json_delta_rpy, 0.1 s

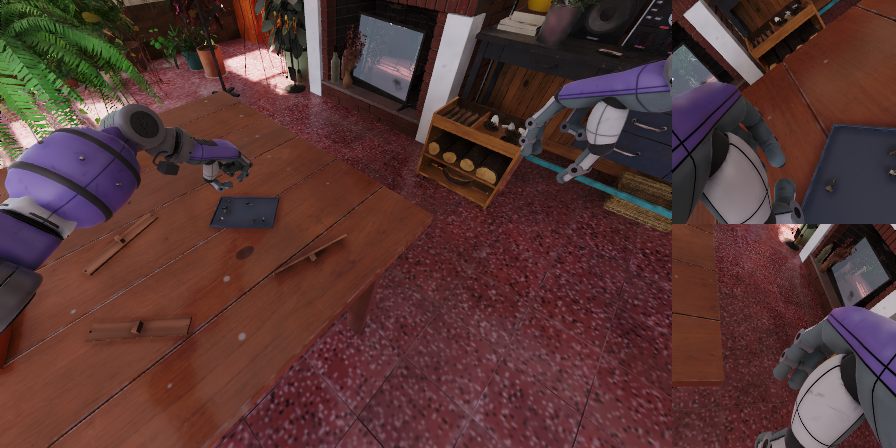R 485 -300 253, 0 0 -100, 98 21 0, 48, tips 15 15 124, 24 78 125, 6 78 125, -10 40 66. L 656 229 60, 7 -6 -100, -70 71 -9, 4, tips 17 -33 106, 18 -61 107, 6 -43 74, -10 -40 66. Base. Head -1 50. Camera 183 -1 477, 64 -1 -77, -1 -100 0

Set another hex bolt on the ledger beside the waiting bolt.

{"right": {"grip": 0.49}, "left": {"position": {"x": 0.5, "y": -1.4, "z": -8.9}, "rotation": {"roll": 0.0, "pitch": 0.1, "yaw": -0.5}}}
